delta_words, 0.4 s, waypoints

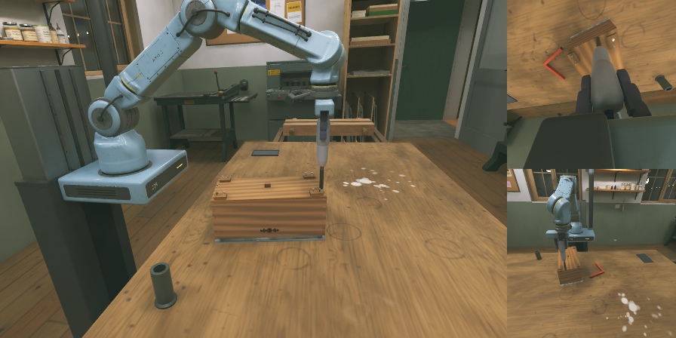R 176 183 746, 0 100 0, -20 0 -98, 34. Base. Camera 479, -2 35 94, 100 5 0

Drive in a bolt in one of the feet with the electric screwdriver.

R left 15 up 37 near 22 tipaway 0 close 34 B500500500
